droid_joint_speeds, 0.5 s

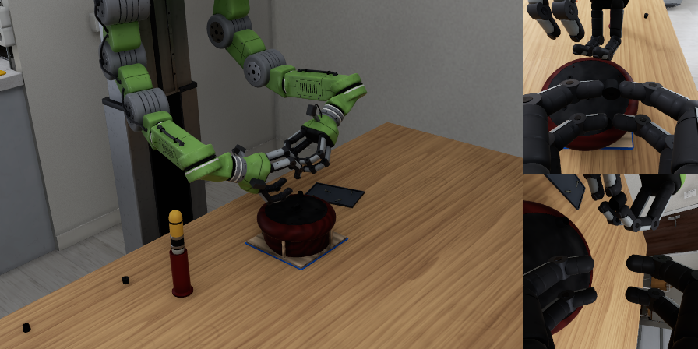R joints 16 -19 61 48 101 -106 -37, 530 -87 180, 29 87 -39, 41 26 88, 29, tips 19 -22 131, 18 22 131, -18 22 131, -18 -23 131. L joints -2 -17 62 51 92 -113 43, 484 -22 174, 0 -82 -57, -100 0 0, 11, tips 18 14 131, 18 -14 131, -18 -10 129, -18 10 130. Torso joints 746. Base. Camera 1485 -1151 883, -64 64 -43, 72 69 -4

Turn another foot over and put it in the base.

[-0.14, 0.15, -0.39, -0.05, 0.65, 0.15, -0.94, 0.76, 0.000, 0.000, 0.000, 0.000, 0.000, 0.000, 0.000, 0.000, 0.000, 0.000, 0.000, 0.000, 0.22, 0.34, -0.28, -0.35, 0.56, -0.07, -0.29, 1.00, 0.000, 0.000, 0.000, 0.000, 0.000, 0.000, 0.000, -0.003, 0.001, 0.000, 0.000, 0.000, 0.000, 0.000, 0.000, 0.000]
